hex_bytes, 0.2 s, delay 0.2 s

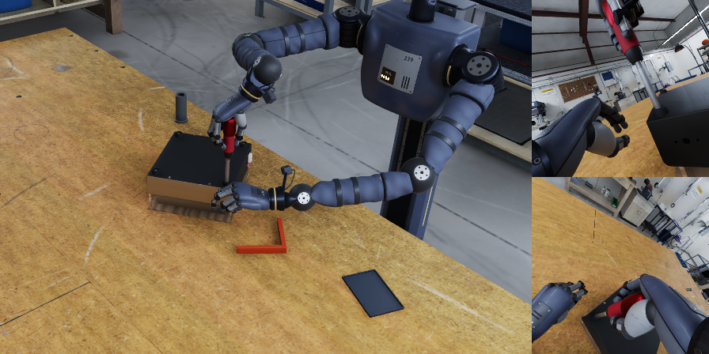R -39 903 1528, 5 100 1, -97 5 -23, 21, tips 14 28 124, 24 62 124, 7 66 125, -10 43 56, -22 41 51. L -56 1052 1449, -75 65 9, 65 72 24, 9, tips 15 -35 124, 23 -59 125, 6 -59 125, -10 -40 66, -21 -39 59. Base. Camera 1152, 4 55 84, 100 -6 0

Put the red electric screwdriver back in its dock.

8007FE7F0800800800F0280580D8018008008008007F1800800800800800800800800800800800800800E64800800800800800800800800800800800800800800800800800800
